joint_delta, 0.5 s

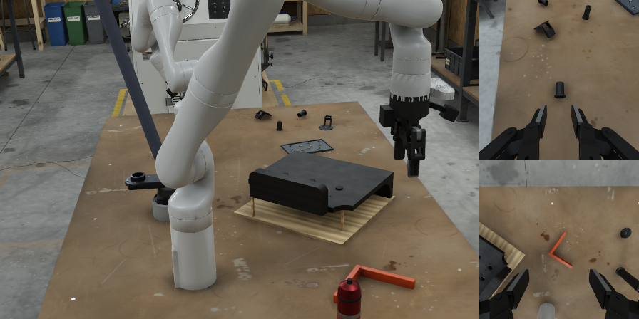R joints -44 30 -55 85 25 78 167, 499 -401 282, 0 0 -100, 0 -100 0, 85. L joints -107 45 3 104 -39 57 149, 85 733 58, 56 -10 -82, -18 -98 0, 38. Camera 100 -1606 814, 5 92 -38, 100 -7 -4

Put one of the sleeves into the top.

R500500500500500499500500 L507511490517485470509499
